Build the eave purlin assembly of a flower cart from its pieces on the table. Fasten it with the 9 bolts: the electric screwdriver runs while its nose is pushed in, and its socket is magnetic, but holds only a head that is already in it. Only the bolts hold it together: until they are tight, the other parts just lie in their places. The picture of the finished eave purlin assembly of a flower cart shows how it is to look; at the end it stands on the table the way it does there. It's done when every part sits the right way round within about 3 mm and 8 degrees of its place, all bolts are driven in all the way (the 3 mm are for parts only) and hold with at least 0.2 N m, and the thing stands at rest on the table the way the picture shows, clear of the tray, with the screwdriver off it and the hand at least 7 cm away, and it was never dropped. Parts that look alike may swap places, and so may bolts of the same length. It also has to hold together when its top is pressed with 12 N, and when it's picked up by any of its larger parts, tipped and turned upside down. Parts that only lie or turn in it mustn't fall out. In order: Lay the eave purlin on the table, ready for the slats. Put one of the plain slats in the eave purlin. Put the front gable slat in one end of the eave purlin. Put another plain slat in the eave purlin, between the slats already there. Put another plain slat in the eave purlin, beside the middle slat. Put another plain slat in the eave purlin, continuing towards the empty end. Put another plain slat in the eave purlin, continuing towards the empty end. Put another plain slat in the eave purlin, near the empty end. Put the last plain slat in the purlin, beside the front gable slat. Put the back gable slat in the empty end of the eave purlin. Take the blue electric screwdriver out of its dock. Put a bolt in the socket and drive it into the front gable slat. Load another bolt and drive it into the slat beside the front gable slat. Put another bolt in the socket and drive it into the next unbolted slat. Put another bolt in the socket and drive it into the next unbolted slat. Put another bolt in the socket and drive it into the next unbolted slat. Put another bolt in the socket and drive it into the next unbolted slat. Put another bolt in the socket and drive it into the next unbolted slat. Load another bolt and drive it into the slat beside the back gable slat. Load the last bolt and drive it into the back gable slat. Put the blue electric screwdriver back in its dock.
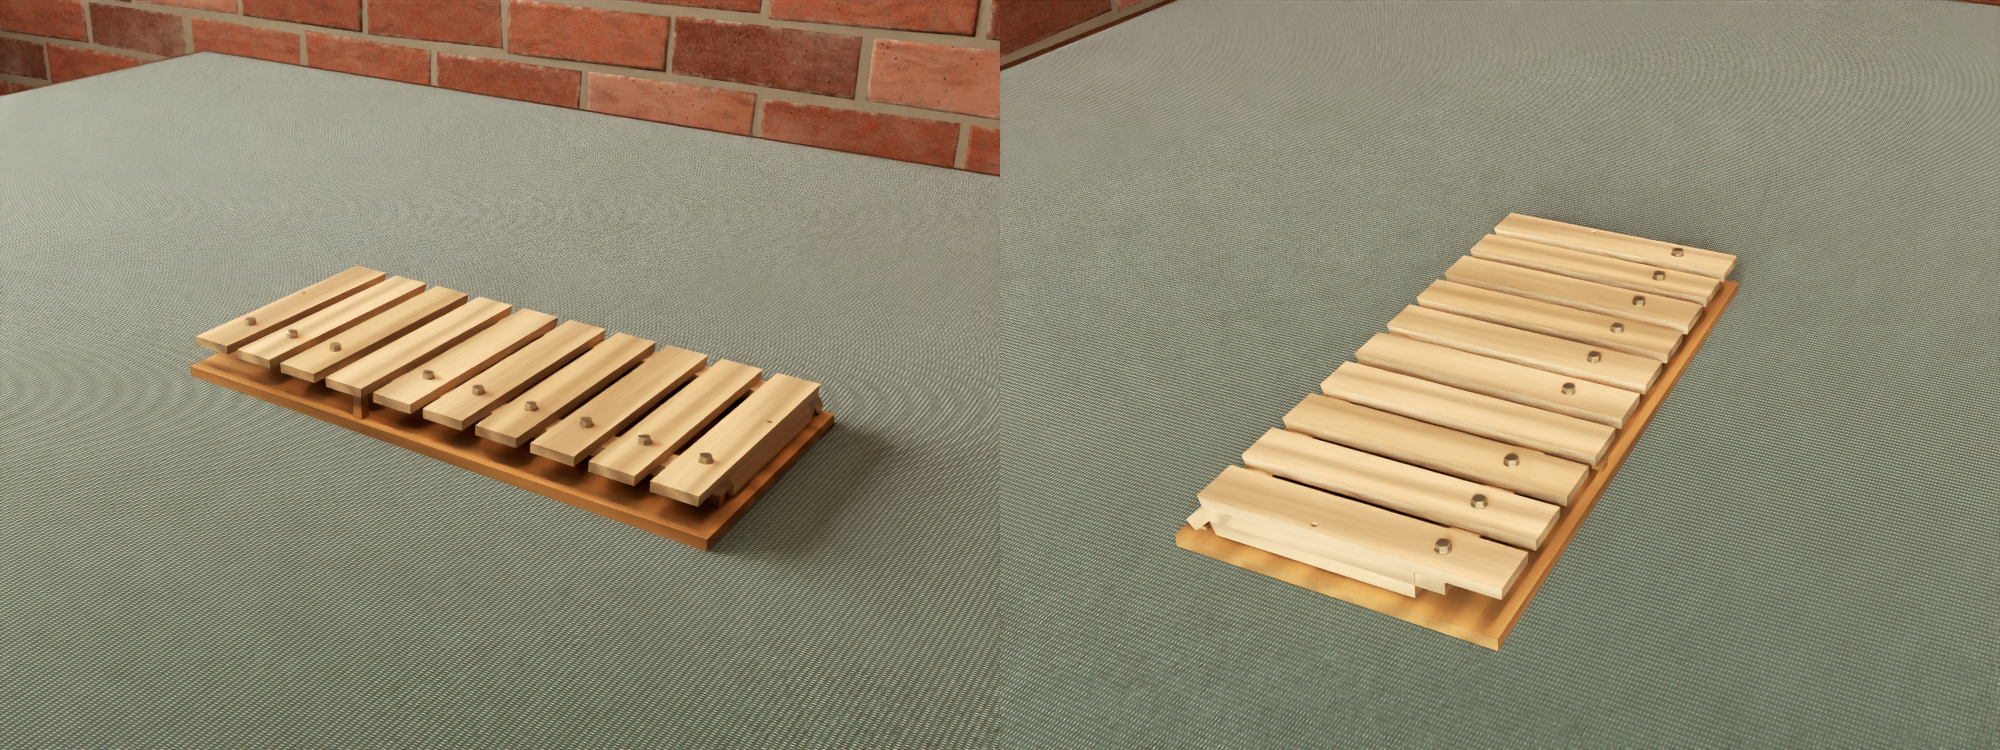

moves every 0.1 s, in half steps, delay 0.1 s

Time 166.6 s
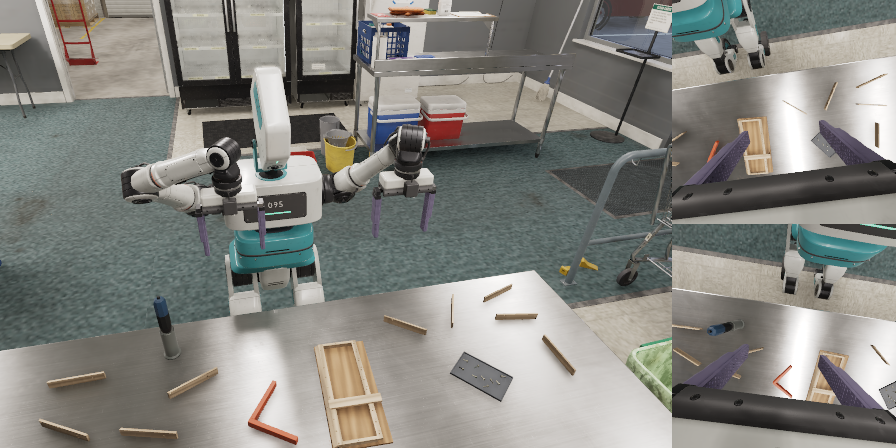C533 R438670482500600500597500524128e375637505 L546664498501600500597499525128e555629566

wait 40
R500496500 L500496500
R500482500e500482500 L500482500e500482500
R500466500e498464499 L500466500e502464501
R500454500e498452499 L500454500e502452501
R500448500e498446499 L500448500e502446501
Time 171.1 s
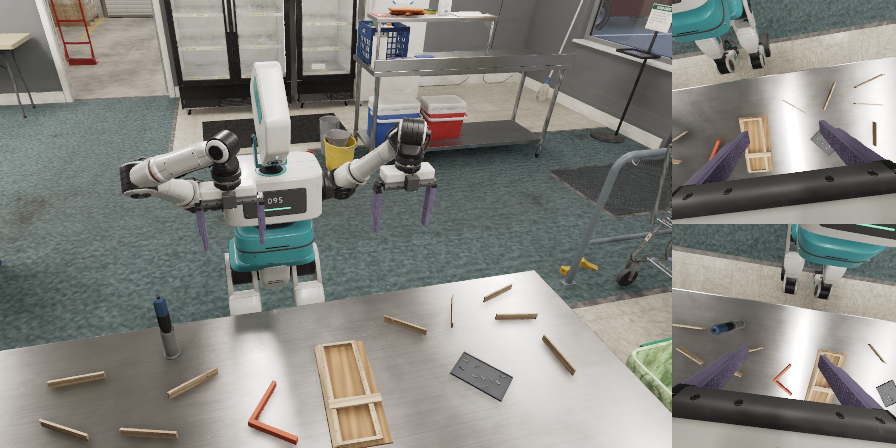C533 R438665482500600500597500524128e375633505 L546658498501600500597499525128e555625566

R500442500e498442499 L500444500e502440501
R500444500e497442497 L500444500e504440501
R500452500e496446494 L500450500e508444501
R502462501e494456492 L501462498e510452501
R502478501e494470492 L501478498e513468500
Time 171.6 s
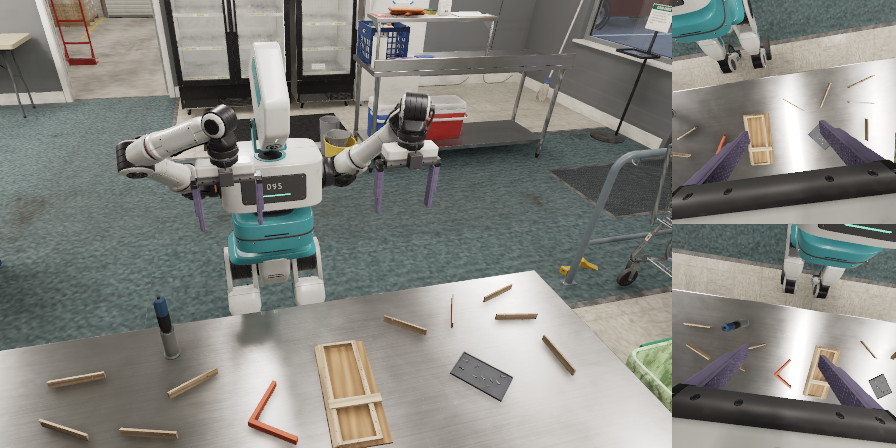C533 R438650482500600500597500524128e376619506 L546644498501600500597499525128e554611566

hold
L500500500
hold
hold
hold
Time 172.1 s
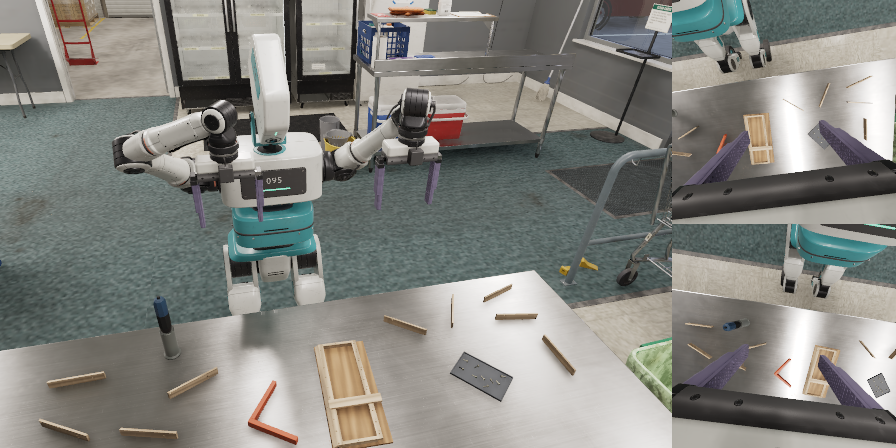C533 R438649482500600500597500524128e375615505 L546642498501600500597499525128e555607566

R500498500
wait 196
E510497
E534490
E568479
E600470
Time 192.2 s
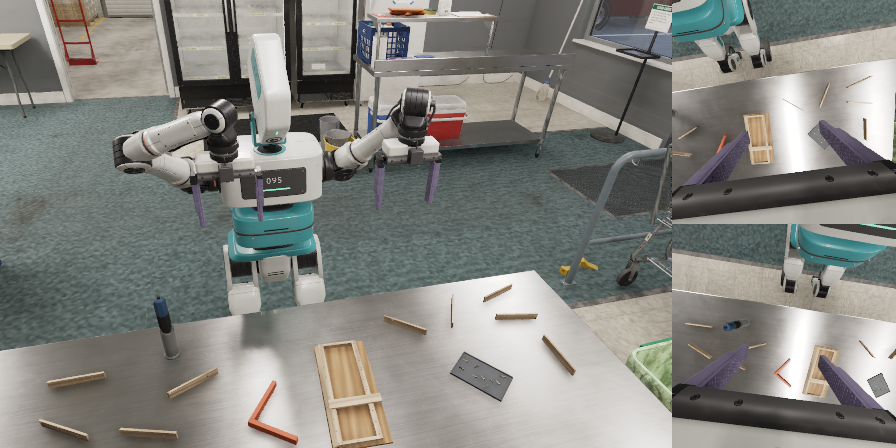C533 R438648482500600500597500524128e375615505 L546642498501600500597499525128e555607566

E620463
E624462
E610466
E581476
hold
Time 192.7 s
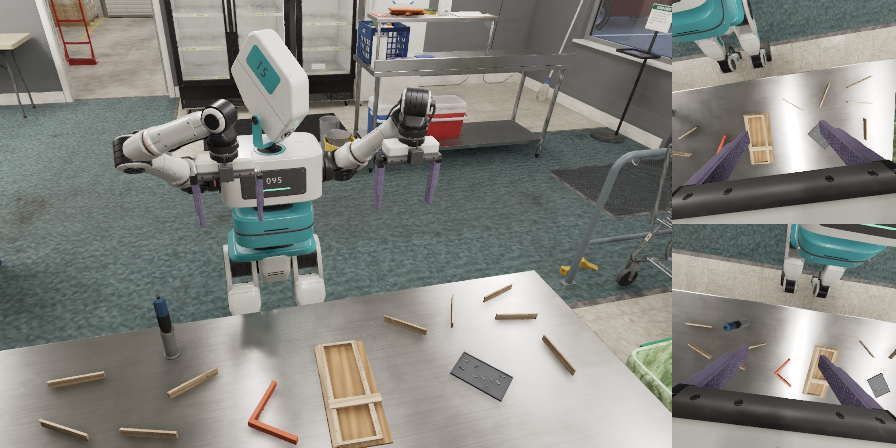C533 R438648482500600500597500524128e375615505 L546642498501600500597499525128e555607566

hold
hold
hold
hold
hold
hold
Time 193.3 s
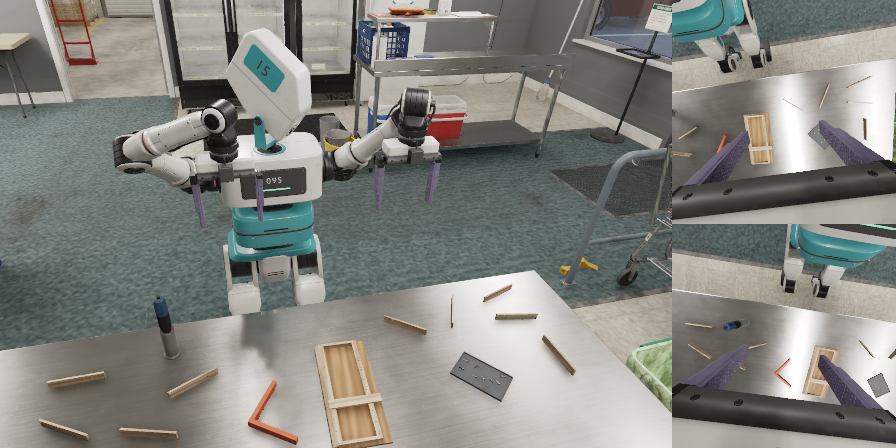C533 R438648482500600500597500524128e375615505 L546642498501600500597499525128e555607566

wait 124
R500498500
R500492500
R500482500e504484512
R497472499e504472522
R490468498500502500500e503470528
R479478493500506500500
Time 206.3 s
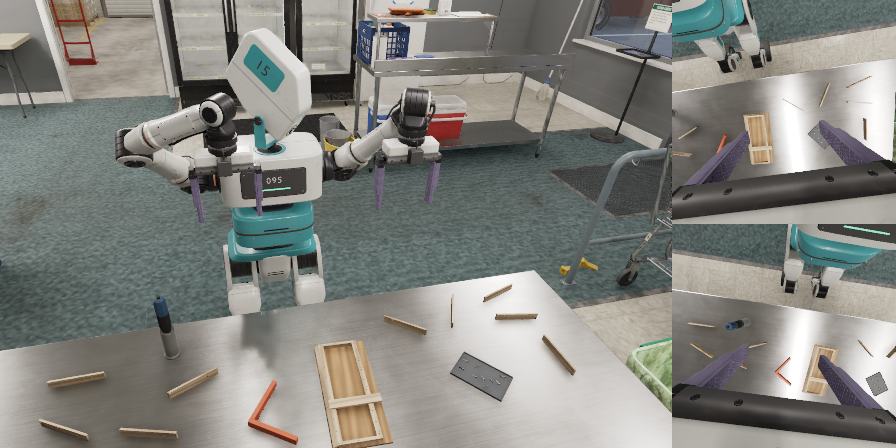C533 R438644482500600500597500524128e376611508 L546642498501600500597499525128e555607566

R465496488500510500500e476492514
R452524484500516500500e454494520
R445548483500518500500e441498525
R442564482500520500500e437510518
R441572480500520500500
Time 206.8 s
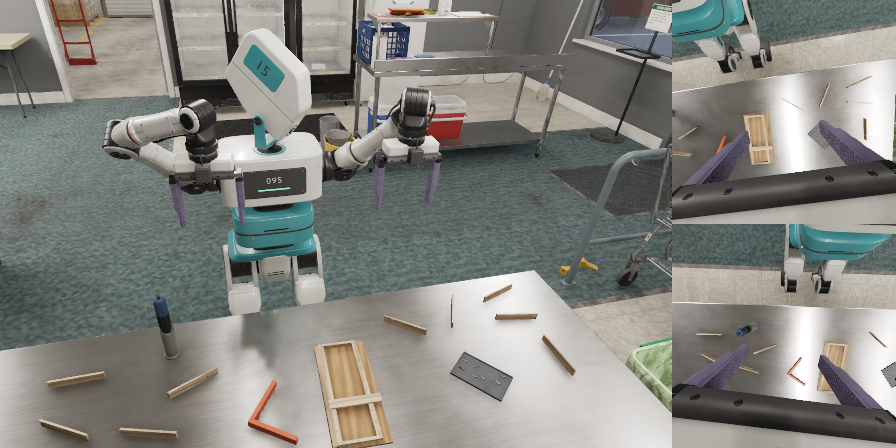C533 R426649478500600500599500511128e367609513 L546642498501600500597499525128e555607566

R443576479500520500500
R444578481500520500500e445536505
R445580483500520500500
R449580483500520500500
R454582483500522500500
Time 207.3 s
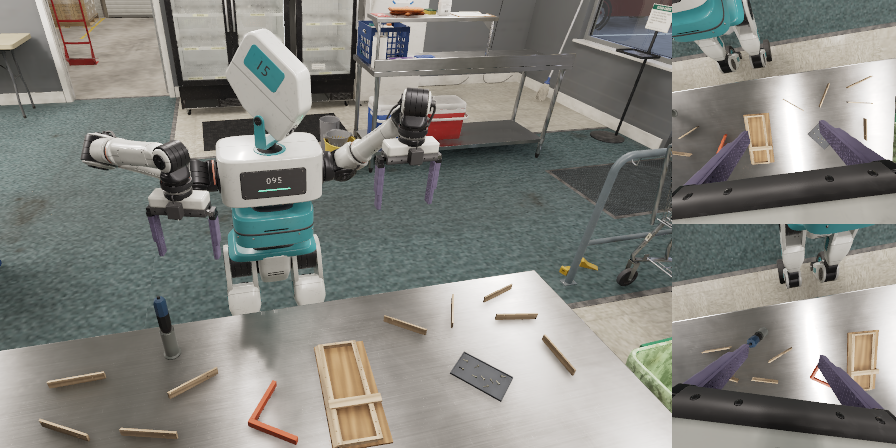C533 R412669474500600500600500494128e351618515 L546642498501600500597499525128e555607566

R456580484500520500500
R463568489498516501500
R473554491498514501500
R481536494500510500500
R489522496
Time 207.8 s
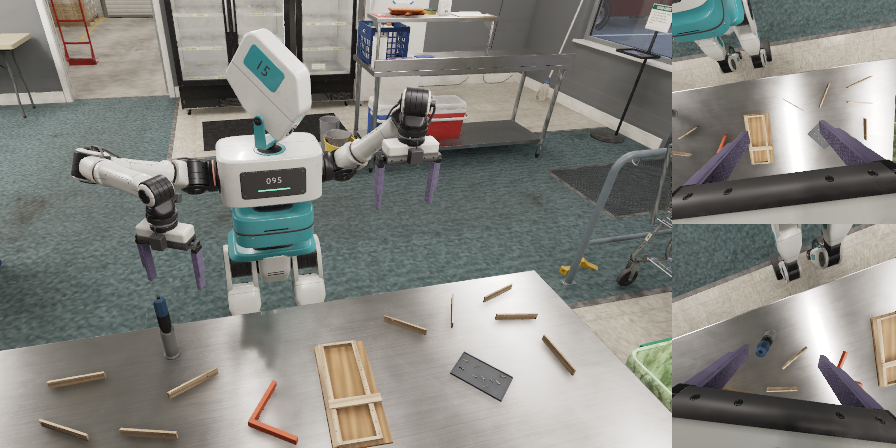C533 R401689470500600500597499475128e341629516 L546642498501600500597499525128e555607566

R496510500
hold
R500500500
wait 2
B507500500
B521500500
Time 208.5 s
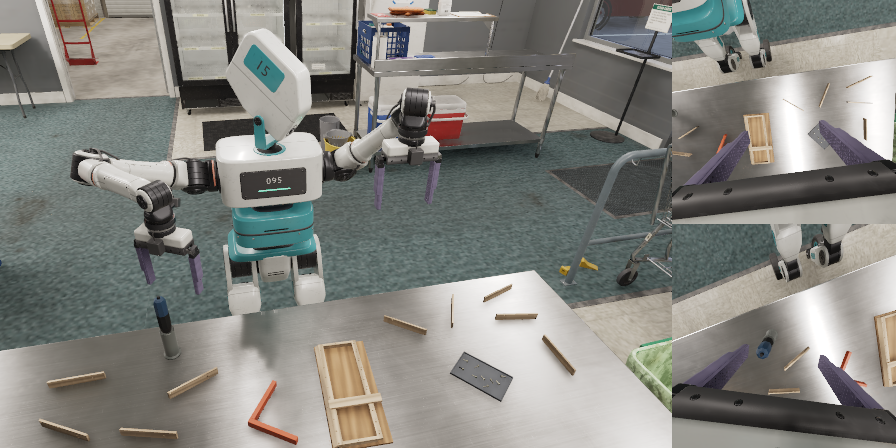C533 R400691469501600500597499475128e340630516 L546642498501600500597499525128e555607566

R500502496501502502500 B532500500
B533500500
B522500500
R500496504 L499496507 B508500503
R508496503499498498500 L504496513500498500500 B499500512
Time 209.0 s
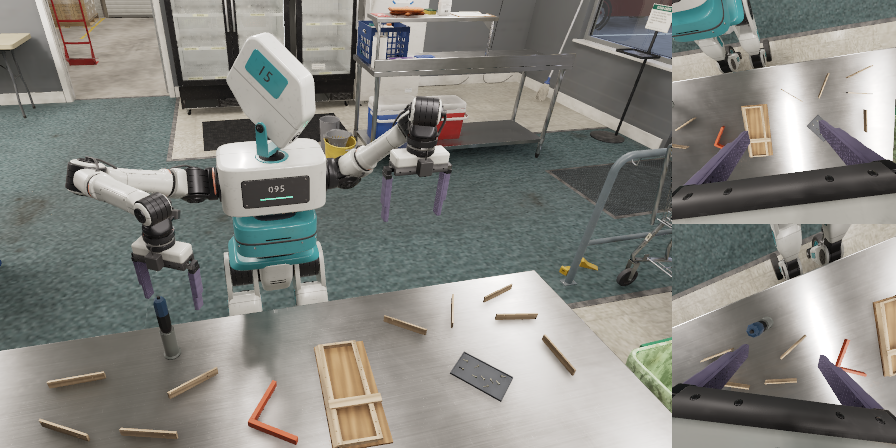C533 R403692456500600500597500474128e344630502 L550643484501600500597499525128e558607553

R524498495499494498500 L518498523500494500500 B498500526
R542500487500490500500 L531502532498490501500 B499500541
R553500485501488502500 L536502541498490501500 B500500553
R550498491498490501500 L532500543500490500500 B500500561
R540500494497490499500 L522498539500490500500 B500500567
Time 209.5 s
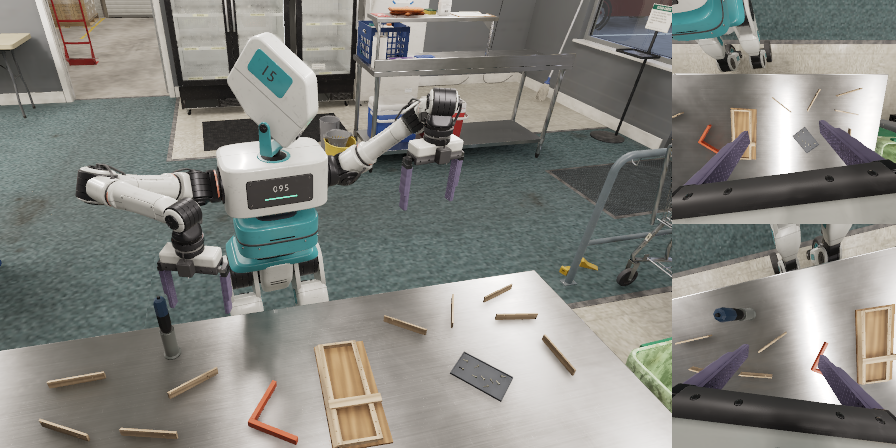C533 R426691450500600501600500492128e360628487 L564642505501600500591499542128e564608573

R532500495499492498500 L514498531500492500500 B500500571
R522500499500496500500 L510498522 B500500572
R511500502 L504500511502498500500 B500500569
R498500500 L498500498502500500500 B500500562
R484500497500502498500 L495500482500504500500 B500500553
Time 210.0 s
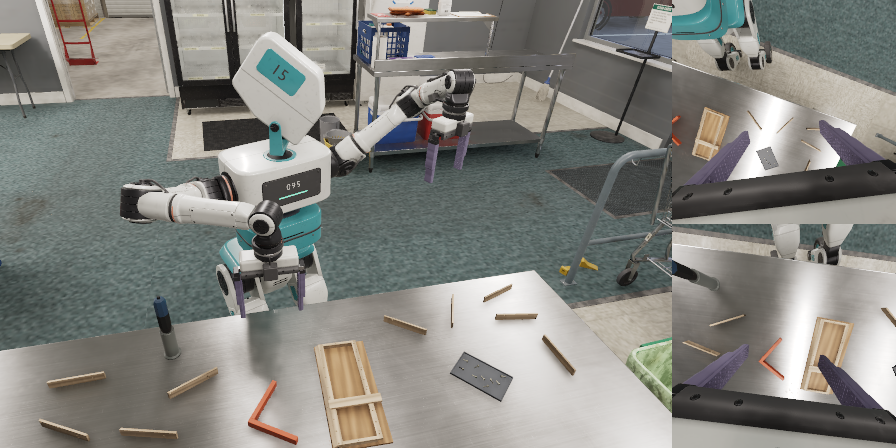C533 R468691450500600500597500524128e395627466 L582642546501600500572499569128e563610610

R470500493500506498500e472500505 L493500470500506500500 B500500542
R462500492500508500500 L491500460502508500500 B500500530
R454500490500510500500 L490498452502510500500 B500500515
R449502487500512500500 L489500445500512500500
R453500489500512500500 L490500449500510500500
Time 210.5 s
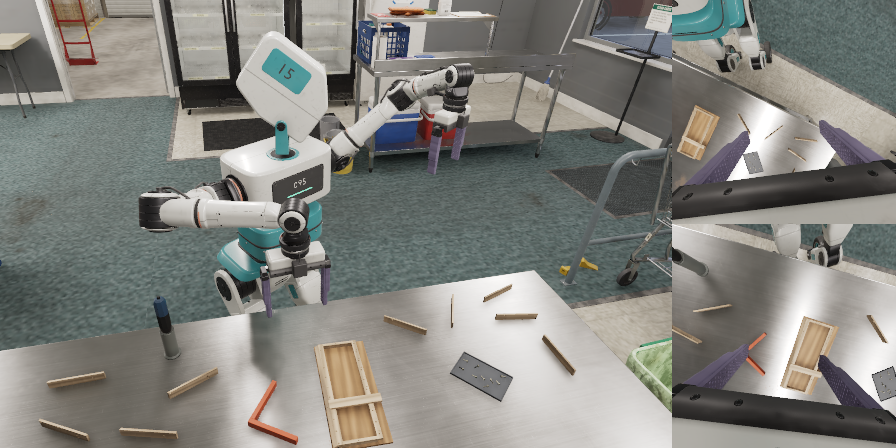C533 R479691452500600500595500532128e404628459 L585642557501600501567499575128e557608618

R466500494 L492500465500506498500
R484500499500502500500 L497500484
L500500496498502500500
hold
R500500500
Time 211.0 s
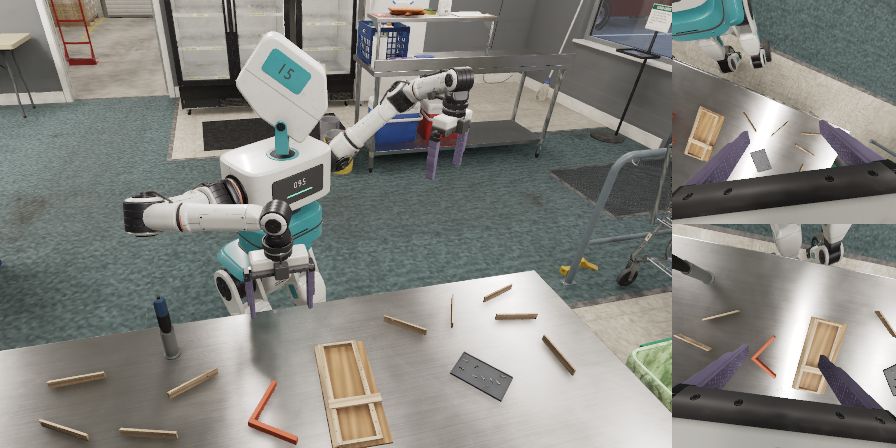C533 R471691450501600500596499527128e396631460 L583642548501600501571498571128e556607611

hold
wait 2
E499500
E484502
E456507
E422514
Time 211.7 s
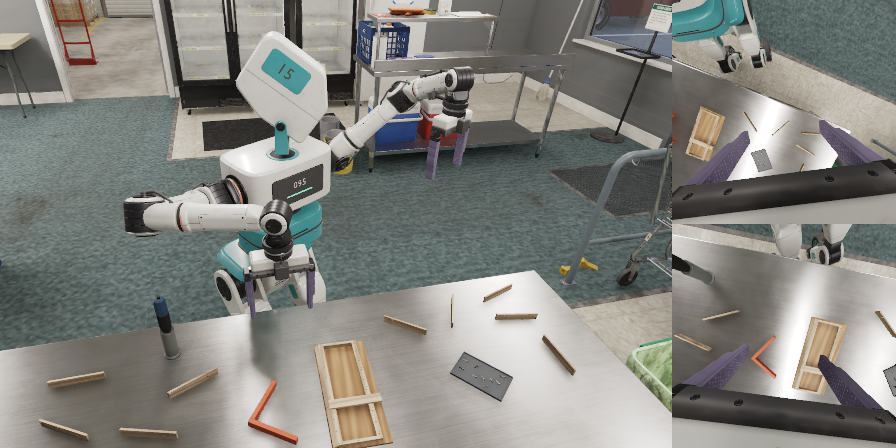C533 R471691450500600500596500527128e396631460 L583642548501600500571499570128e557607612

E391519
E371523
E364524
E371523
E392519
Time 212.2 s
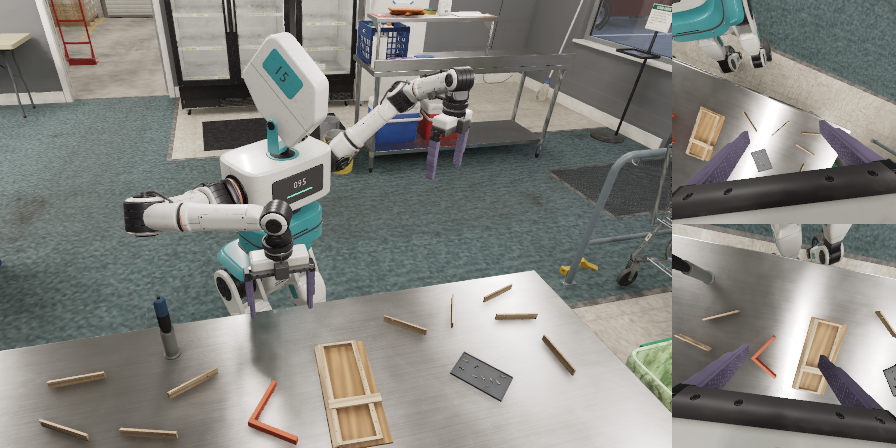C533 R471691450500600500596500527128e396631460 L583642548501600500571499570128e557607612

E424513
hold
hold
hold
hold
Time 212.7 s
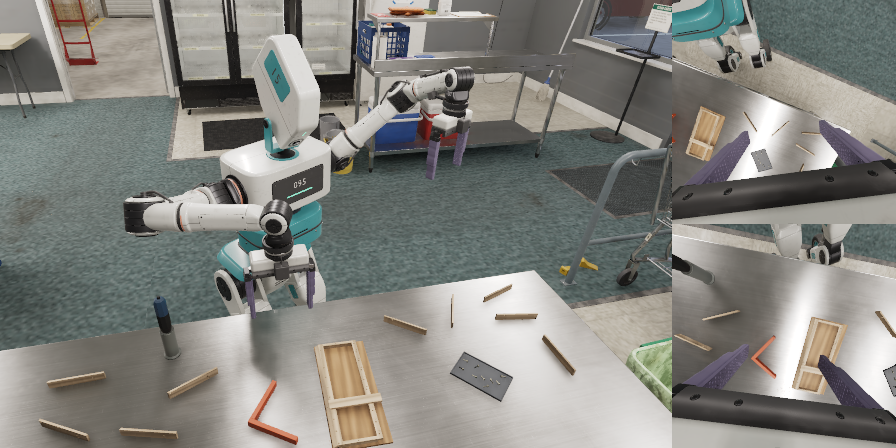C533 R471691450500600500596500527128e396631460 L583642548501600500571499570128e557607612

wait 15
R500494500
R501488498500502500500
R512486494500510500500
R526488489500520500493
R542504482500532500500
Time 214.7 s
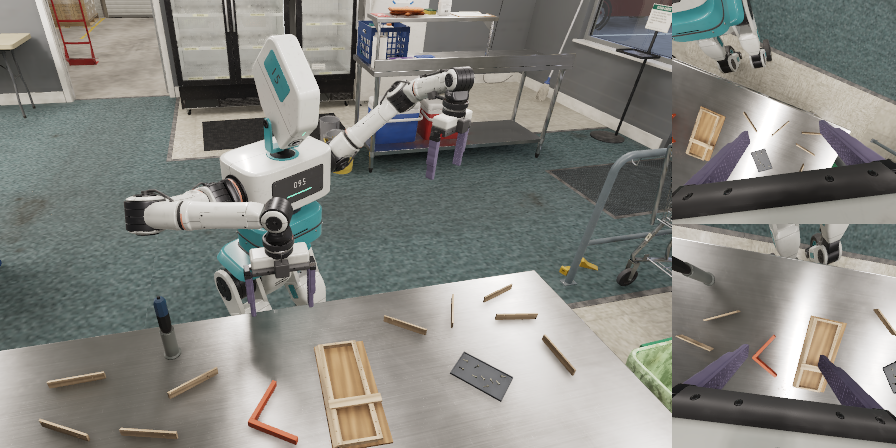C533 R472689449501600500597500524128e397630460 L583642548501600500571499570128e557607612

R555522474500546500464
R564542468500558500500
R570560468498566499460e572502495
R571570469498568499460
R569572469498568499460
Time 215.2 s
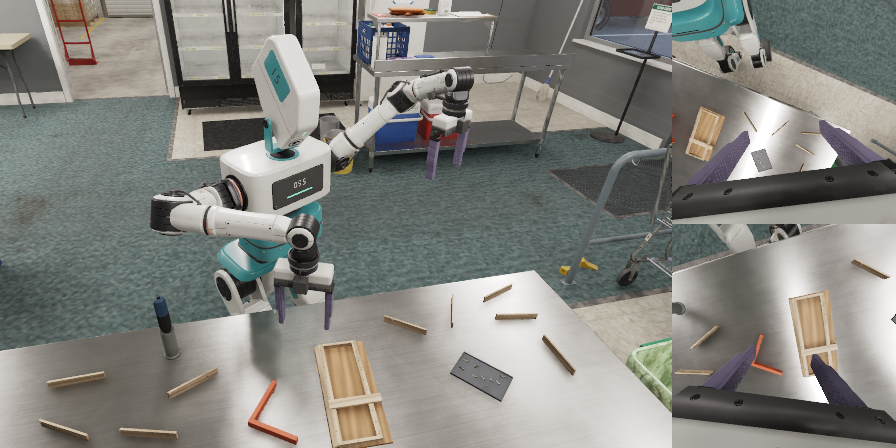C533 R487697442500600500597500477090e414628458 L583642548501600500571499570128e556607612

R567576468498568499477
R566576470498568499500
R565576471500568497500e576534505
R562578472500566497500
R555580474498562499500e563560503
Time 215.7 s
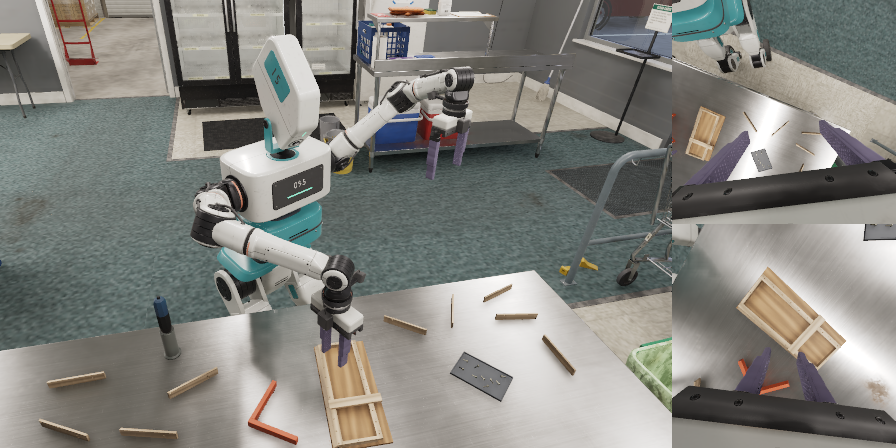C533 R505718434500600501564501423048e436636458 L583642548501600500571499570128e556607612

R545582477498558499500
R535578481497546498500
R526566489497532498500
R515546494498518499500
R505528496498508499500
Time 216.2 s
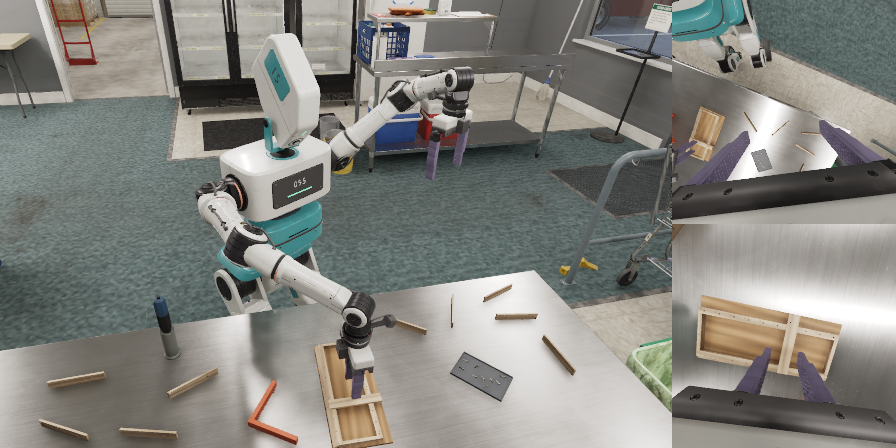C533 R517738429500600500522500402048e451652460 L583642548501600500571499570128e557606612

R501514498
hold
hold
hold
hold
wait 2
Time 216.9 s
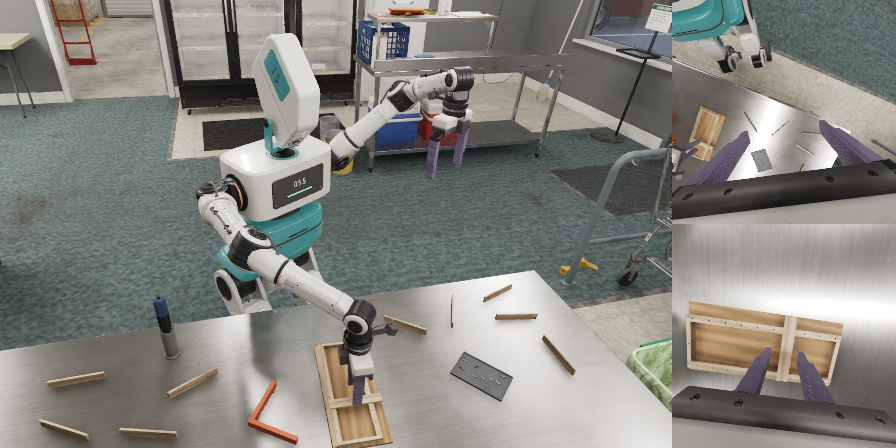C533 R517742429501600499518499402048e452654461 L583642548501600500571499570128e557606612

R500502500
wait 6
R500500500500500500503
R500504497
R498508496502500501497
R498516496
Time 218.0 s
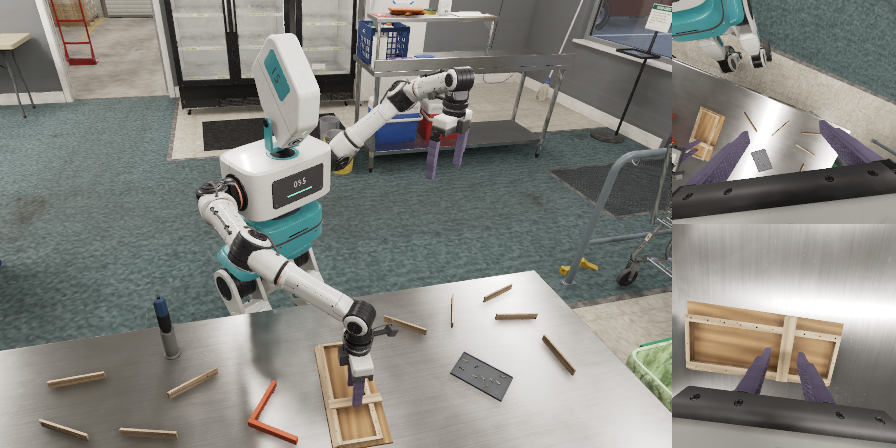C533 R517743428501600499518499402048e452654461 L583642548501600500571499570128e557606612

R500524497500500500496
R499526494
R498526496499498502500
R500520497
R500514500500500500500
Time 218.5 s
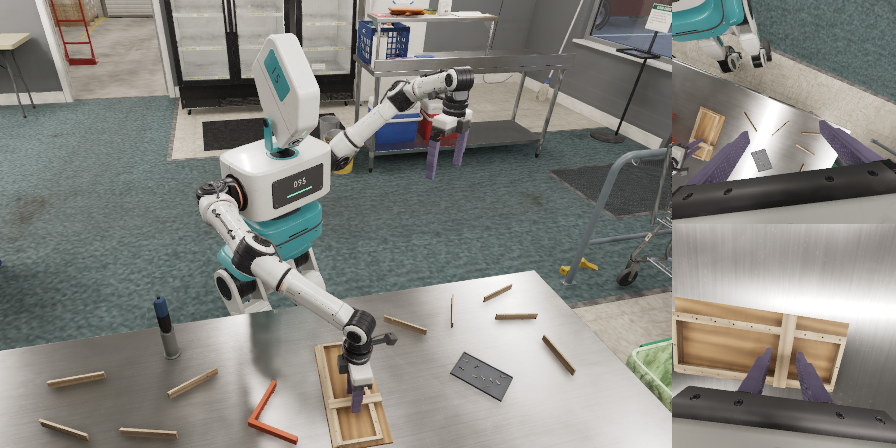C533 R517749427500600500519500402044e454659461 L583642548501600500571499570128e557606612

R500506500
hold
R500500500500500500460
R500500500500500500460
R500500500500500500460
hold
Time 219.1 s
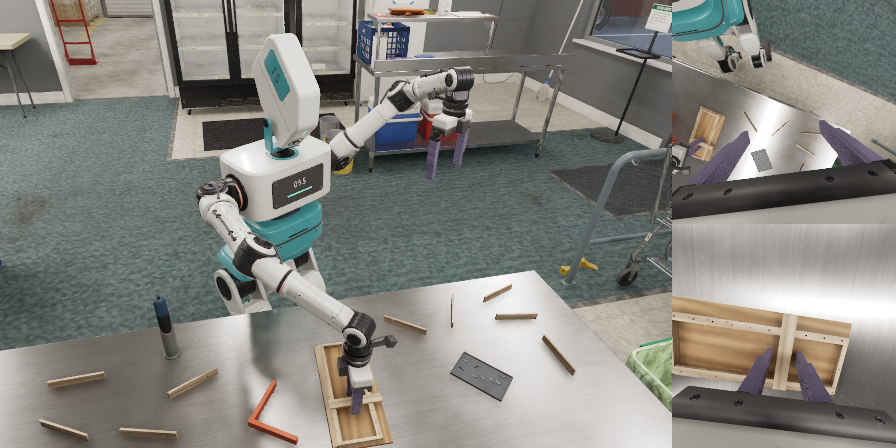C533 R517751427500600500519500402042e454660461 L583642548501600500571499570128e557606612

R500500500500500500469
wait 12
R500496500
R501488498
R501472498
R499452502
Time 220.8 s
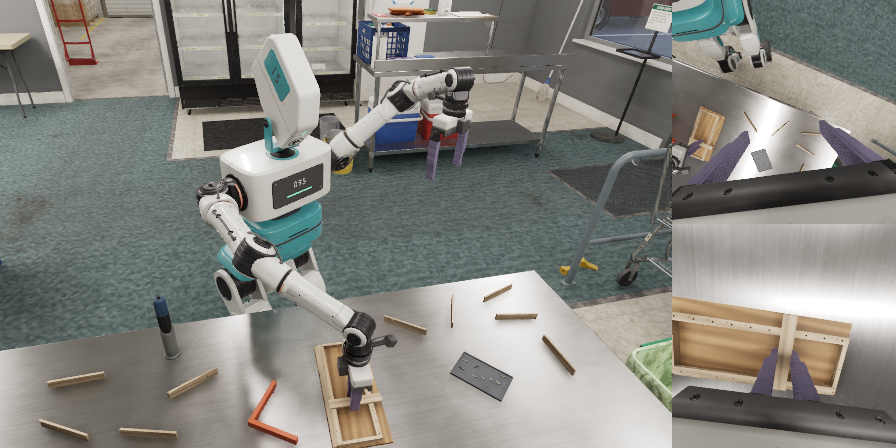C533 R517750427500600500519500402023e454659461 L583642548501600500571499570128e557606612

R498438503
R500432500
R500436500
R500452500
R499470502
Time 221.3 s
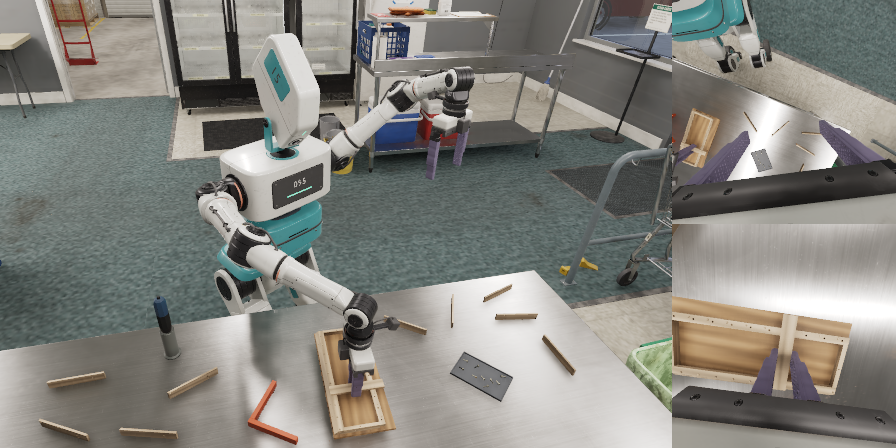C533 R517734427500600500519500402023e452651461 L583642548501600500571499570128e557606612

R499484502
R500494500
hold
hold
hold
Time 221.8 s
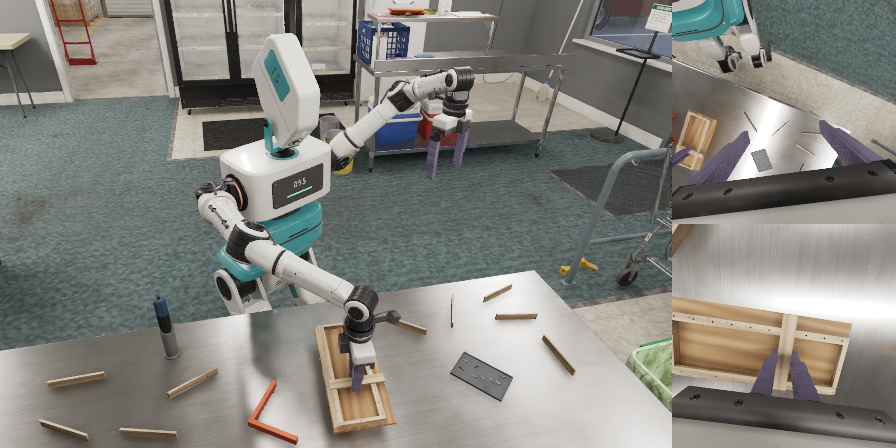C533 R517730427500600500519500402023e451649461 L583642548501600500571499570128e557606612

R494500498 L498500496e503508492 B500500492
R477500490500504500500 L495500481500504500500e515522477 B500500476
R448498479501510498500 L487506460498510499500e525530466 B500500459
R430498474503514500500 L479512450497512498500e525530469 B500500446
R431498481503512499500 L476512460494512498500e518526476 B500500440
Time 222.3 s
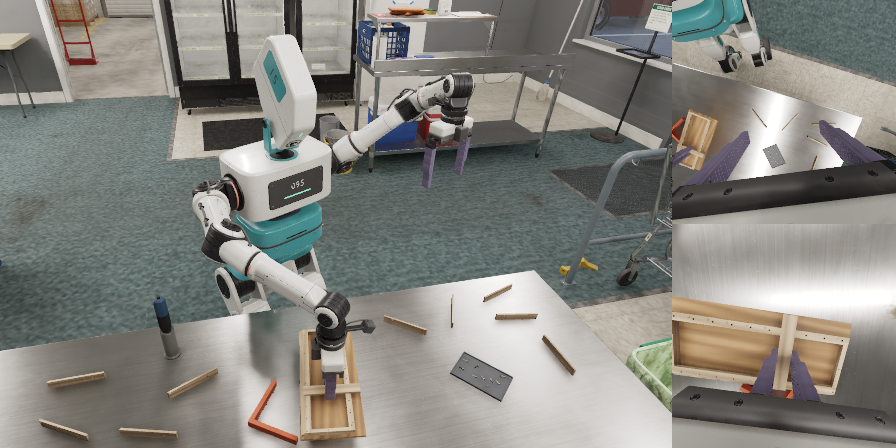C533 R496730419500600499505499400023e438648459 L577643531501600499580499560128e561610600

R454498491502508501500e464486495 L482508475496508500500 B500500443
R487498500 L494502494 B500500452
R522496504501496503500 L510496511500498500500 B500500467
R553498508500490500500 L525492528504492502500e492490518 B500500485
R574498509500488500500 L534488538506488502500e485478526
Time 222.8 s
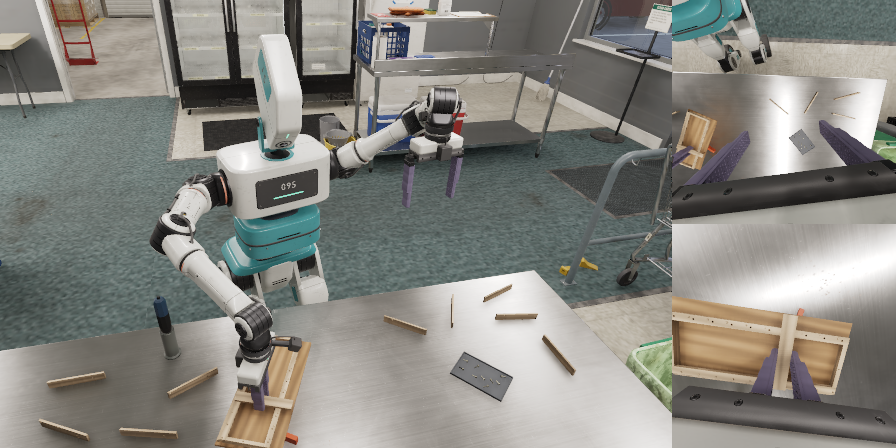C533 R462730413500600500485500401023e408646463 L565644507502600498591499542128e565613575

R569498511499488502500 L529488540504488500500e489478532
R545496507500492500500 L518496529501492498500e494484530
R518500503 L507500514500496500500
R504500500 Le493492506
R503498499500498500500 L501500503e486484507
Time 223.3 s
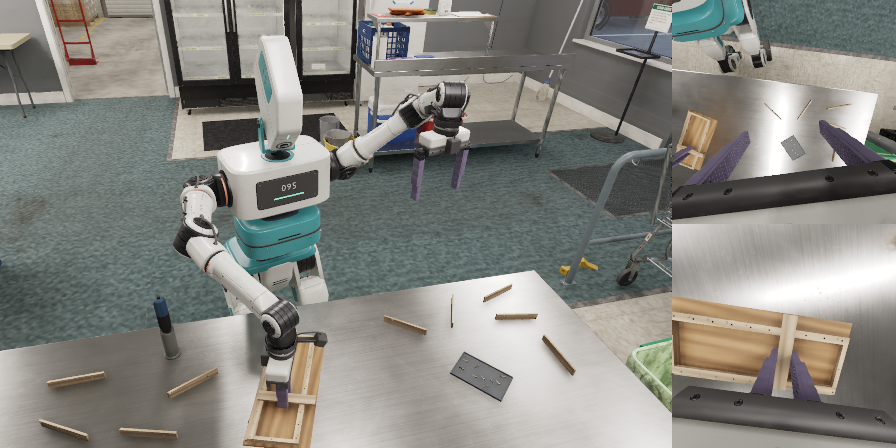C533 R474731415500600500492500400023e420649465 L570642514501600500587499549128e563609582

hold
R501498503500500500500
R500498500
R500498500
hold
